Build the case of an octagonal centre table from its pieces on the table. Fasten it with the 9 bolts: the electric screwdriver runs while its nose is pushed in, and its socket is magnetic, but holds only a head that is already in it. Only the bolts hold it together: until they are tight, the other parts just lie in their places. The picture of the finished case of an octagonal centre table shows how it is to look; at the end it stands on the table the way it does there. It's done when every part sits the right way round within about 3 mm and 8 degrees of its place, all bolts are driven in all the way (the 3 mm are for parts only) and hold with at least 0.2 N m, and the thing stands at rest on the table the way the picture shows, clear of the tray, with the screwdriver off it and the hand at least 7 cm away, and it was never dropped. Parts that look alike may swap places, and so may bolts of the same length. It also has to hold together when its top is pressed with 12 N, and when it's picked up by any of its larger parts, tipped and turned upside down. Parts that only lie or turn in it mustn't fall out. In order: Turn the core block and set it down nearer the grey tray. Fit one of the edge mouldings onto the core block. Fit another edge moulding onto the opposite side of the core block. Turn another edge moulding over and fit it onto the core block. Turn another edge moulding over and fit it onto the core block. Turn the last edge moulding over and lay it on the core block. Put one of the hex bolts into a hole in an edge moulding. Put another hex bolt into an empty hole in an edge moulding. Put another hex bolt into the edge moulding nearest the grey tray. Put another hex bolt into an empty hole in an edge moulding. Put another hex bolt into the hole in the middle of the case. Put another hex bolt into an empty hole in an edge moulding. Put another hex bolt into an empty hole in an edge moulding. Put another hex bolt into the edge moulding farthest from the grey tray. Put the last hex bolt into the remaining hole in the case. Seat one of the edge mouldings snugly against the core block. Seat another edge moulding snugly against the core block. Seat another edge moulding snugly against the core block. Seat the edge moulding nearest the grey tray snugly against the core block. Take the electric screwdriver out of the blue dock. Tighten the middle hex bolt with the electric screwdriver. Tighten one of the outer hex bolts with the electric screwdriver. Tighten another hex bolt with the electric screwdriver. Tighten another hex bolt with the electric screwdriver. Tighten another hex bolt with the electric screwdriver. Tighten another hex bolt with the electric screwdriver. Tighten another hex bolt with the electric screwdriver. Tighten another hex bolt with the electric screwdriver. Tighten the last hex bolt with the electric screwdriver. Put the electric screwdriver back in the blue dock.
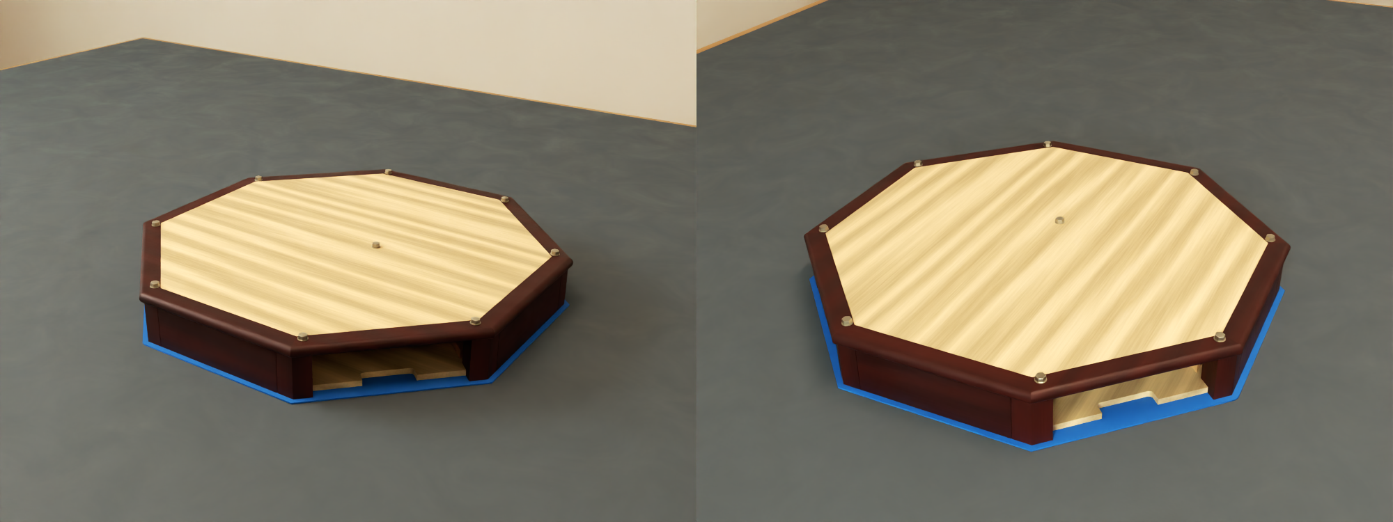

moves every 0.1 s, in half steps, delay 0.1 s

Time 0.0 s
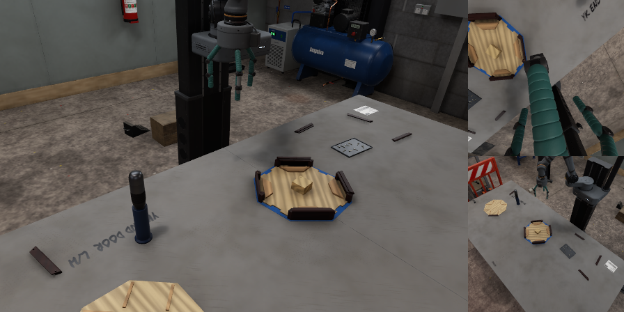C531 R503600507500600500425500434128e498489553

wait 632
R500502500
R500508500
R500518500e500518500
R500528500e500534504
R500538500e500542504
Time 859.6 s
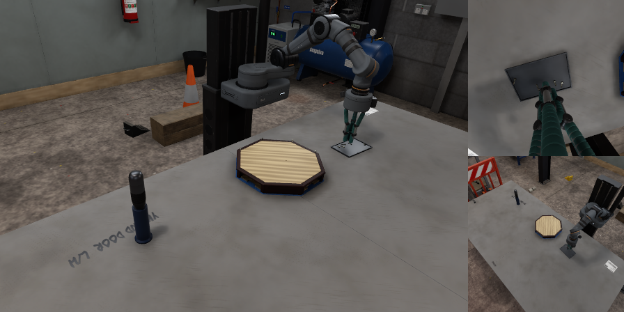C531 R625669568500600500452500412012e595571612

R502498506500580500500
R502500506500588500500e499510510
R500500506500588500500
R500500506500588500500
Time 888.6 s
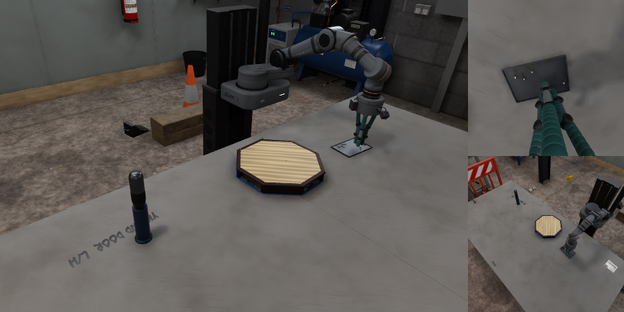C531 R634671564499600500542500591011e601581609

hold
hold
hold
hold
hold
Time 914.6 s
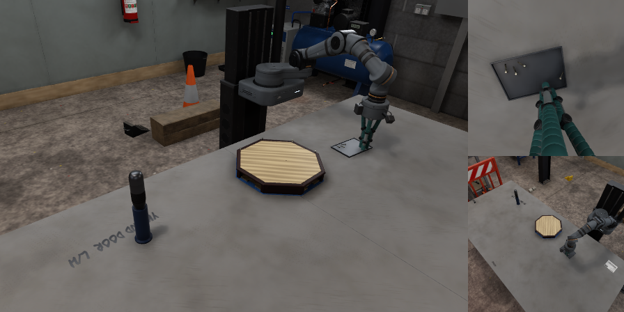C531 R639674561499600500542500591008e614585612

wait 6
R500498500
R500494500
R500490500
R500488500
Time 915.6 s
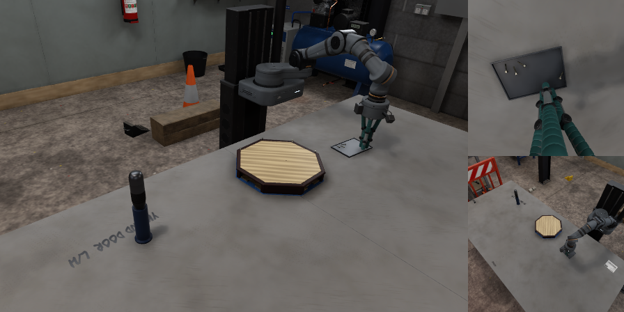C531 R639674561499600500542500591007e614584613

R500490500
R500492500
hold
hold
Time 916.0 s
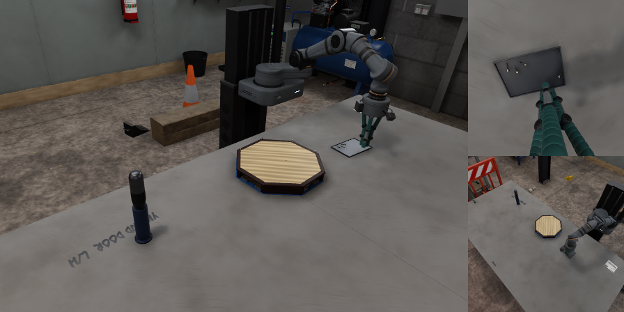C531 R639671561499600500542500591007e614583613

hold
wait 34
R498504500
R496512504
R496514506
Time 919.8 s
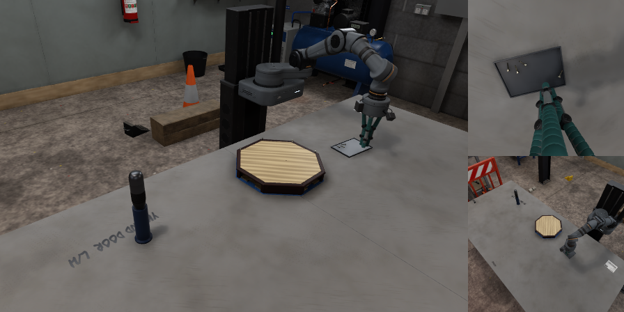C531 R639672561499600500542500591007e614583613

R498512504
R500508502500500500505
R500504500
hold
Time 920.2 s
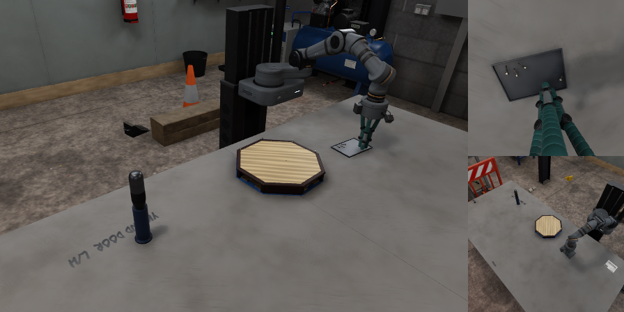C531 R639674562499600500542500591012e614584613

R500500500500500500496
R500502502
R498504502
R498506504
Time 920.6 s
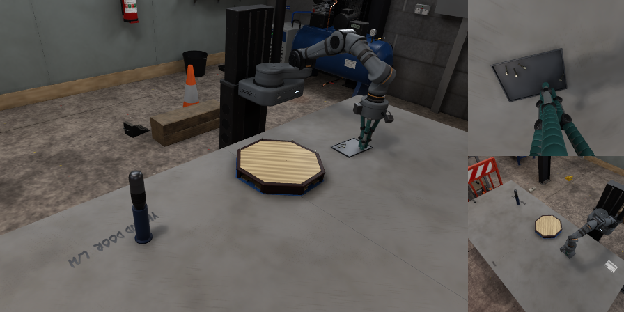C531 R639674562499600500542500591007e614584613

R498508504
R496510506e498510504
R496510506
R496508504
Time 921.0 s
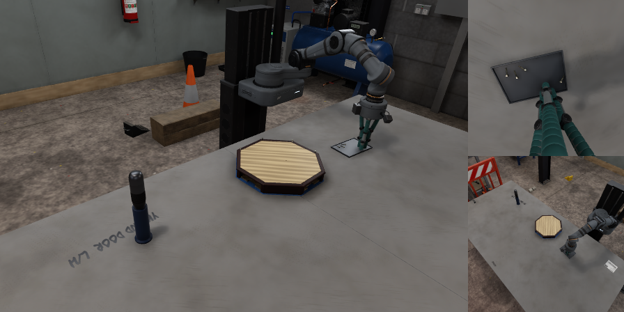C531 R638675563500600500542501591008e614584614

R496508504
R498508504502500500504
hold
hold
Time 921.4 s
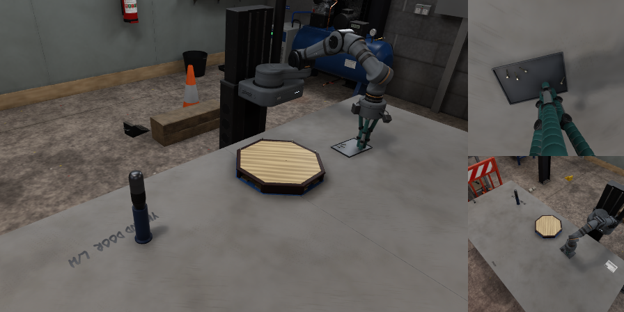C531 R638675564500600500542500591011e613585615

hold
R500506502
R500502502
R500496504
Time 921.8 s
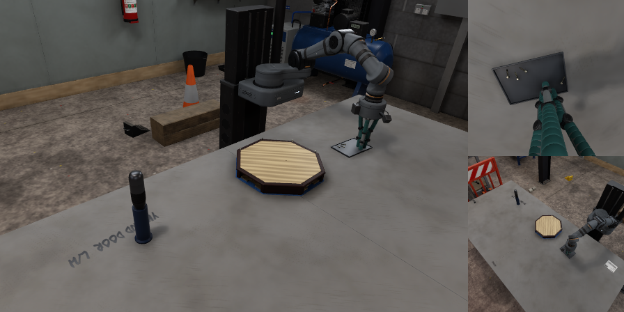C531 R638675563500600500542500591011e613585615

R500490502
R496486504
R495484508
R495490510
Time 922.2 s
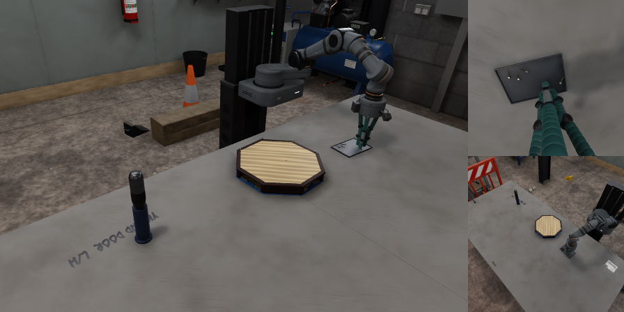C531 R637673564500600500542500591012e613583615

R496496506
hold
hold
hold
hold
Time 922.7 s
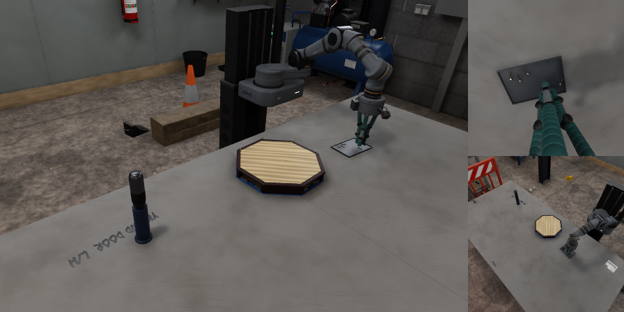C531 R636672566500600500542500591012e612582617

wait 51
R498494498500496500500
R496482498500490500500
R490480499500474500500
R484492497500452500500
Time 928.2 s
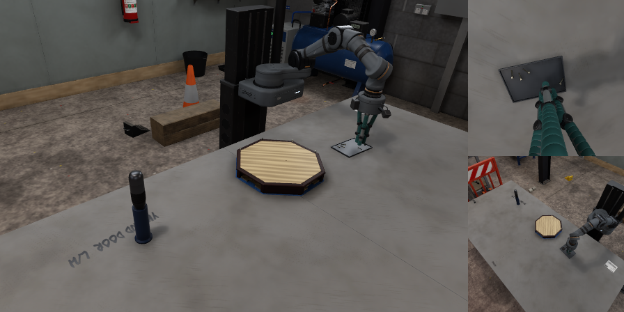C531 R636670565500600500539500592012e612581617

R484506497500452500500
R490516497500472500500
R496516500500488500500
R500510500
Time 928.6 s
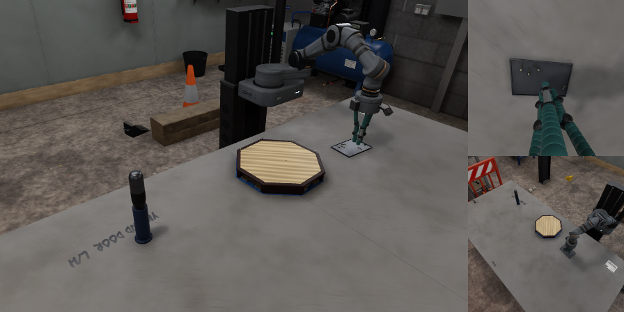C531 R633671565500600500511500599012e610579616

R500502500
hold
hold
hold
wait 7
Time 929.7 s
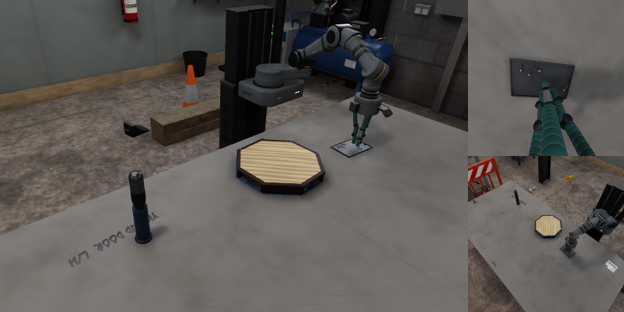C531 R633672565500600500509500600012e610580616

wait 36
R502502498
R508508493
R513516491
R512518493
R506516496
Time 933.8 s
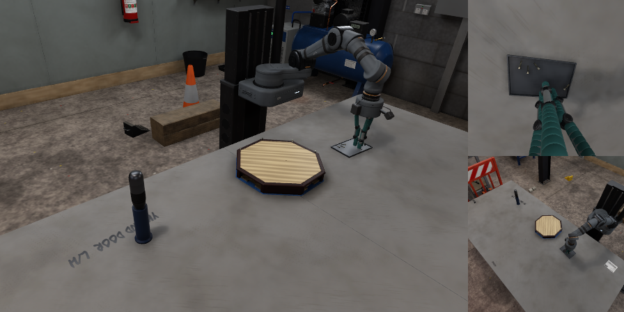C531 R635674563500600500509500600012e611581615

R502510498
R500506500
R500504500
hold
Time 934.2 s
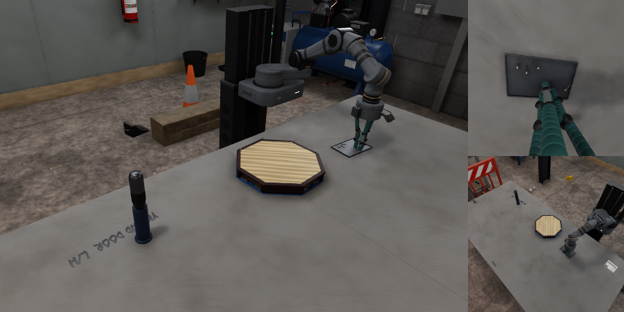C531 R635676563500600500509500600012e612583614

R500502500500500500494
R498502500500500502494
R498504500500500502490
R500502500500500500500
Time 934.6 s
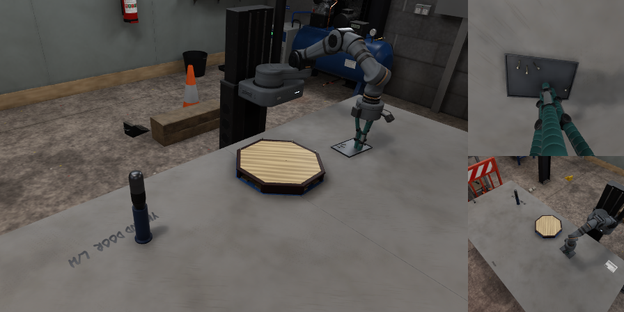C531 R635676563499600500509500600006e612583614

hold
hold
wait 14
R500498500500502500500
R500490500500504500500
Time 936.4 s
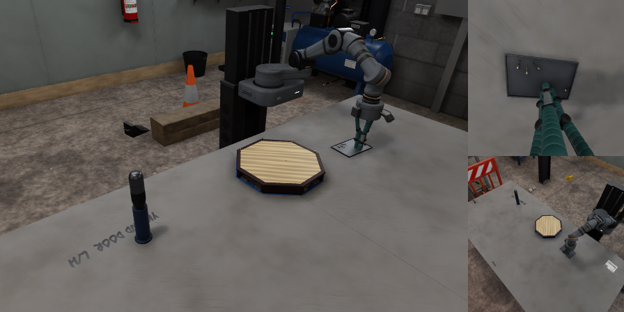C531 R635676563500600500509500600005e612583614

R500484498500518500500
R502488496500542500500
R502498496500550500500
R502506498500536500500
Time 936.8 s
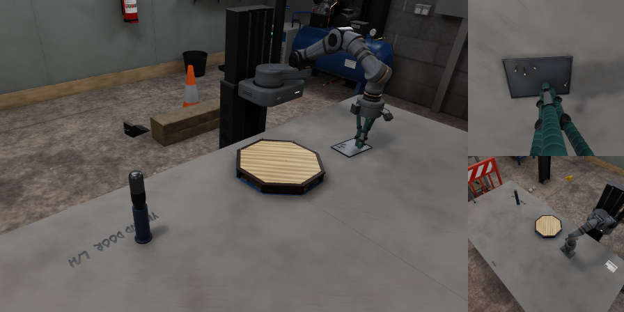C531 R635674563500600500530500595005e612582614

R502510498500518500500
R502508496
R502506496500502500500
R502506498
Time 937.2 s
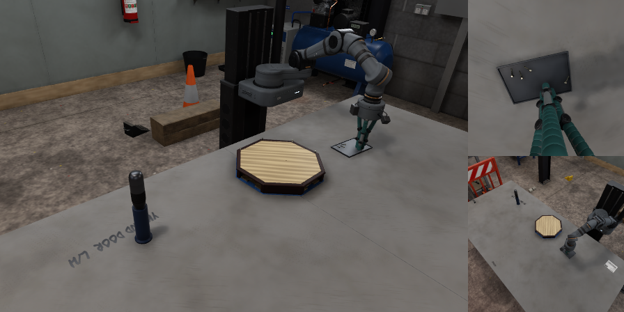C531 R636675562499600500542500591005e612584613

R500504500500500500514
R500502500
hold
R502504500500500500493
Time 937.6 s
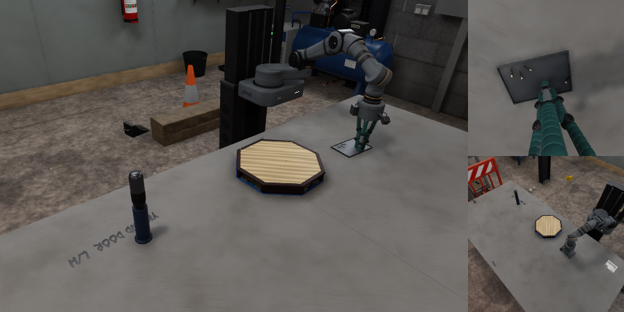C531 R636676562499600500542500591019e613584613

hold
hold
R502504498
hold
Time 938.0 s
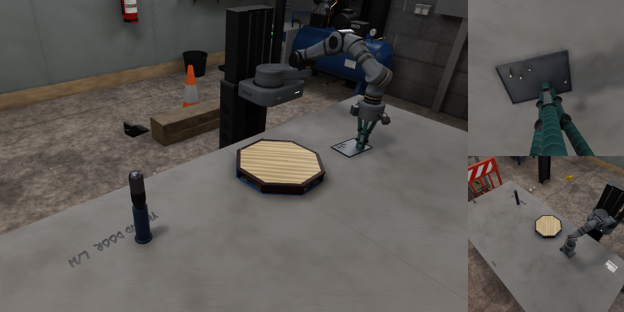C531 R636676562499600500542500591007e613584613

R502502496
hold
R502500496
hold
